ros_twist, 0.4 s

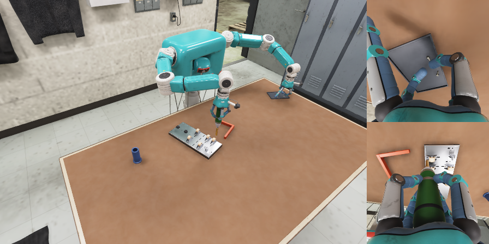R 520 -267 211, -2 -3 -100, -58 -81 4, 28, tips 0 -21 122, 22 0 122, 0 20 123, -19 0 122. L 502 507 26, 0 0 -100, 98 -17 0, 10, tips 0 12 111, 96 0 109, 0 -11 111, -95 0 110. Base. Camera 1071 -954 895, -60 48 -65, 63 78 0

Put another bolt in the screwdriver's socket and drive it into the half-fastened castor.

right_twist: {linear: {x: -0.001, y: -0.003, z: -0.026}, angular: {x: 0.00, y: 0.00, z: 0.00}}
right_gripper: {position: 0.013}
right_thumb: {thumb_x: 0.000, thumb_y: 0.000, thumb_z: 0.000}
right_index: {index_x: 0.000, index_y: 0.000, index_z: -0.002}
right_middle: {middle_x: 0.000, middle_y: 0.000, middle_z: 0.000}
right_ring: {ring_x: 0.000, ring_y: 0.000, ring_z: 0.000}
left_twist: {linear: {x: 0.000, y: 0.000, z: 0.000}, angular: {x: 0.00, y: 0.00, z: 0.00}}
left_gripper: {position: 0.010}
left_thumb: {thumb_x: 0.000, thumb_y: 0.000, thumb_z: 0.000}
left_index: {index_x: 0.000, index_y: 0.000, index_z: 0.000}
left_middle: {middle_x: 0.000, middle_y: 0.000, middle_z: 0.000}
left_ring: {ring_x: 0.000, ring_y: 0.000, ring_z: 0.000}
cmd_vel: {linear: {x: 0.000, y: 0.000}, angular: {z: 0.000}}
